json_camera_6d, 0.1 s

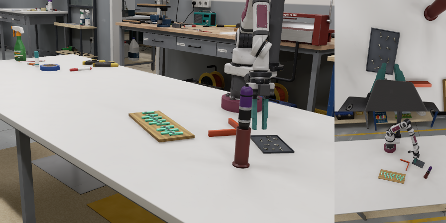R 295 46 1322, 0 99 10, -99 2 -17, 22. Camera 1213, 2 -96 -27
{"arm": {"position": [0.295, 0.046, 1.322], "rotation": [0.171, 0.101, -0.980, -0.985, 0.016, -0.170], "gripper": 0.022}}

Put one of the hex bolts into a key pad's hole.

{"arm": {"position": [0.303, 0.062, 1.324], "rotation": [0.119, 0.086, -0.989, -0.993, 0.010, -0.118], "gripper": 0.022}}
